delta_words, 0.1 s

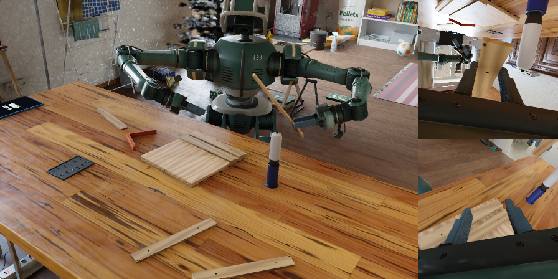R -21 663 1531, 91 41 -2, 19 -49 -85, 56. L 320 625 1364, -95 29 8, -11 -9 -99, 35. Base. Camera 1592, 1 45 89, 100 -2 0

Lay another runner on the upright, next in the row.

R right 44 up 12 near 21 cw 2 tipright 8 L left 41 down 1 away 27 tipnear 5 cw 6 tipleft 12 close 35 B500500500
